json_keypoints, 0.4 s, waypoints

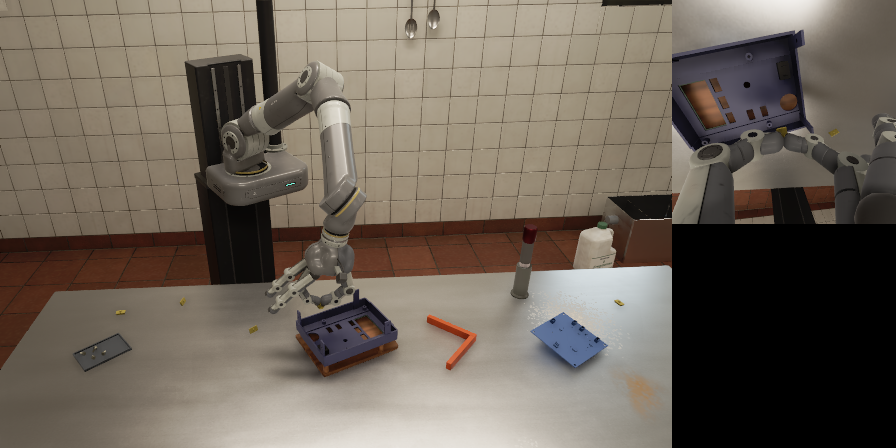R 671 -109 109, -12 -17 -98, -32 -92 20, 0, tips 0 -12 158, 30 116 164, 0 9 160, -30 116 164. Base. Camera 1587 -640 883, -75 47 -47, 54 84 -2
{"arm": {"points": [684.9, -87.8, 226.0, 674.0, -99.6, 106.7, 667.5, -118.1, 110.7], "thumb": [0.0, -12.4, 157.9], "index": [30.3, 115.6, 164.1], "middle": [0.0, 8.9, 159.9], "ring": [-30.3, 115.6, 164.1]}, "base": [0.0, 0.0, 0.000]}

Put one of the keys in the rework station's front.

{"arm": {"points": [697.6, -73.7, 196.6, 685.4, -85.2, 77.4, 678.0, -103.3, 81.6], "thumb": [0.0, -11.0, 157.3], "index": [30.3, 115.6, 163.9], "middle": [0.0, 6.5, 158.7], "ring": [-30.3, 115.6, 163.9]}}
